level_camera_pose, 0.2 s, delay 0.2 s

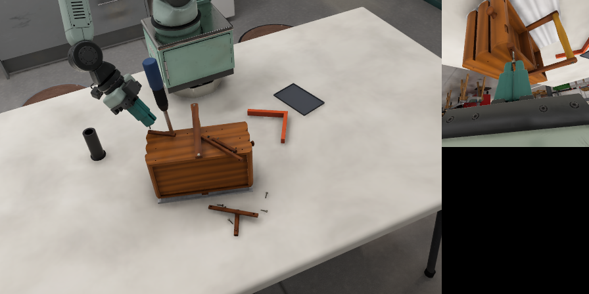R -247 719 840, 56 82 -15, 27 0 96, 5. Camera 920, -5 70 71, 100 8 0
R438680460556582485527500596005

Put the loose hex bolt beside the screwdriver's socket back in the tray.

R438680460556582485527500596000
